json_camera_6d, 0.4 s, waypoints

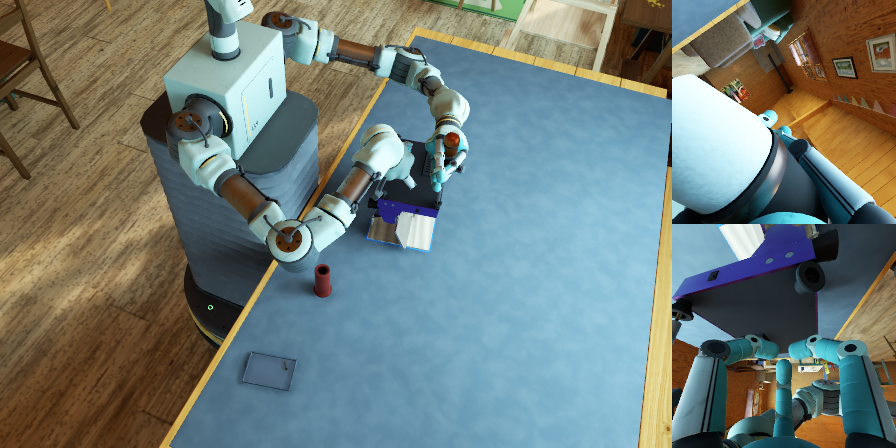R 164 -136 1419, 28 11 95, -54 -80 26, 14, tips 0 -15 132, 13 7 133, -13 7 132. L 234 -96 1228, -18 78 -60, 98 14 -10, 21, tips 0 -22 138, 12 -12 155, -15 -8 155. Base. Camera 2034, 1 -61 -79
{"right": {"position": [0.164, -0.136, 1.419], "rotation": [-0.791, 0.589, 0.166, -0.542, -0.800, 0.257], "gripper": 0.014, "thumb": [0.000, -0.015, 0.132], "index": [0.013, 0.007, 0.133], "middle": [-0.013, 0.007, 0.132]}, "left": {"position": [0.234, -0.096, 1.228], "rotation": [-0.004, 0.614, 0.790, 0.984, 0.141, -0.104], "gripper": 0.021, "thumb": [0.000, -0.022, 0.138], "index": [0.012, -0.012, 0.155], "middle": [-0.015, -0.008, 0.155]}, "base": [0.000, 0.000, 0.000]}

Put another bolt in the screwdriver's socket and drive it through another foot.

{"right": {"position": [0.163, -0.136, 1.419], "rotation": [-0.791, 0.589, 0.166, -0.542, -0.800, 0.257], "gripper": 0.014, "thumb": [0.000, -0.014, 0.133], "index": [0.013, 0.007, 0.133], "middle": [-0.013, 0.007, 0.132]}, "left": {"position": [0.235, -0.096, 1.234], "rotation": [-0.002, 0.608, 0.794, 0.984, 0.141, -0.105], "gripper": 0.027, "thumb": [0.011, -0.034, 0.128], "index": [0.014, -0.005, 0.155], "middle": [-0.015, 0.000, 0.154]}, "base": [0.000, 0.000, 0.000]}
